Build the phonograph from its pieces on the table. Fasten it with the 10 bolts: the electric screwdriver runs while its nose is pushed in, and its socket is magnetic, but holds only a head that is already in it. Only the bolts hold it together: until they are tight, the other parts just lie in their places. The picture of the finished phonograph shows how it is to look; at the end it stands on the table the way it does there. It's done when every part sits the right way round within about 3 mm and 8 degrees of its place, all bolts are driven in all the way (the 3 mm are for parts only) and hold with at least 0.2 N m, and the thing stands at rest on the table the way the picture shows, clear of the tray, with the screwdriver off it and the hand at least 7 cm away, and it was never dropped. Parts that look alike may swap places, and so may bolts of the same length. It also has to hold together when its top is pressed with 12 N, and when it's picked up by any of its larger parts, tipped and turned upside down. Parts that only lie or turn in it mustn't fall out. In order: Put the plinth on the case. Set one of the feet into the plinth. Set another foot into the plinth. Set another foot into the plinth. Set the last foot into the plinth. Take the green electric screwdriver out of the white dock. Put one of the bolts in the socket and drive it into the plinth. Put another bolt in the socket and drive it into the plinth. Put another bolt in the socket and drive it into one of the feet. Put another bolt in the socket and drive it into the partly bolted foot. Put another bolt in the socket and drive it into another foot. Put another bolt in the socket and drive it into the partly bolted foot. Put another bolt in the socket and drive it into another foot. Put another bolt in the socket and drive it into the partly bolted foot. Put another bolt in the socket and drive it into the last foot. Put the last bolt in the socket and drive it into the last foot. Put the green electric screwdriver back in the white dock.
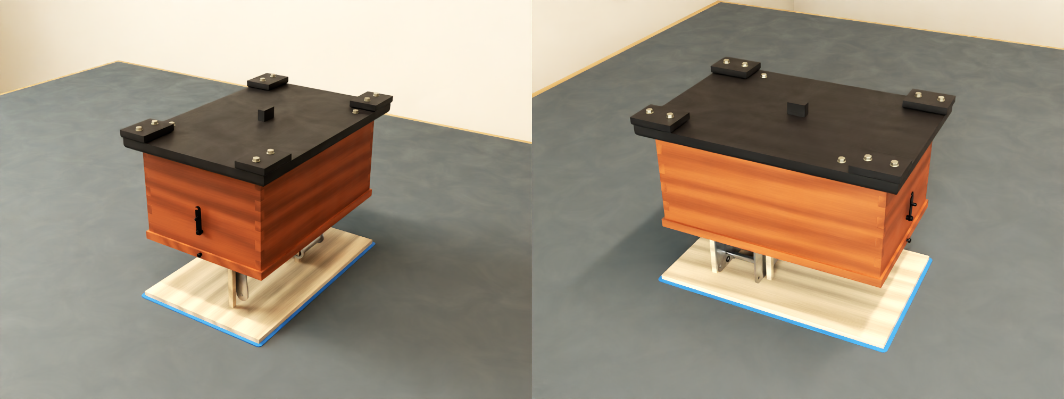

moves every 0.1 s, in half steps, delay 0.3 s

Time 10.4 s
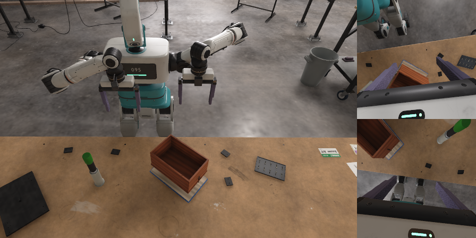C545 R437673434501600501400501499128e370639440 L518672445499600500600501500128e566613503

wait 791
R500494500 L500494500
R500482500e500482500 L500482500e500482500
R500466500e500466500 L500466500e500464500
R500456500e498452499 L500456500e500452500
R500448500e498446499 L500448500e500444500
R500440500e500438500 L500440500e503438499
R500436500e499434497 L499436502e505432497
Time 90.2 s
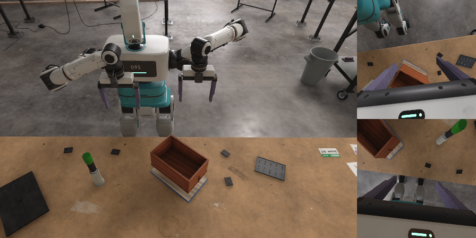C545 R437668434501600501400501499128e370635440 L518666445499600500600501500128e566609503

R500436500e499434496 L500436500e508428496
R500442500e498440493 L500440500e510430495
R500450500e499448491 L500450500e514434494
R500460500e497458489 L500462500e515444492
R500474500e497472489 L500476500e517458493
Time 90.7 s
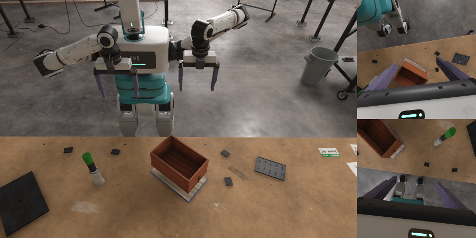C545 R437651434501600501400501499128e370619441 L518649445499600500600501500128e564595503

L500490500e515474492
hold
hold
hold
hold
